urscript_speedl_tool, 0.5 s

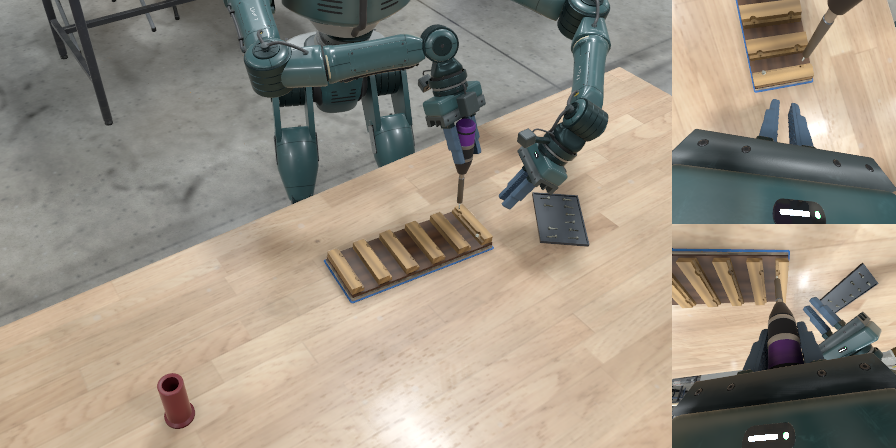R 249 766 981, 31 88 -36, 76 0 65, 36. L 343 869 966, -53 85 -8, -7 5 100, 14. Base. Camera 949, 0 70 72, 100 -1 0

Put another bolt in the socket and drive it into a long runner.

speedl(in_tool([0.004, 0.002, 0.012, -0.01, 0.00, -0.02]), a=5) # right
rq_move(255) # right
speedl(in_tool([-0.180, -0.023, -0.057, -0.10, -0.93, 0.09]), a=5) # left
rq_move(222) # left
set_base([0.000, 0.000, 0.000])
